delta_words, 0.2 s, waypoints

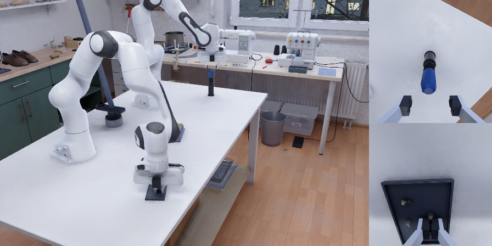R -121 811 1130, -1 100 1, 99 1 -10, 2. L 173 616 2270, -1 100 0, 100 1 -5, 54. Camera 1587, -1 42 91, 100 2 0

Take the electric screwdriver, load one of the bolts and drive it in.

R down 2 tipaway 0 open 1 L left 2 down 14 tipaway 0
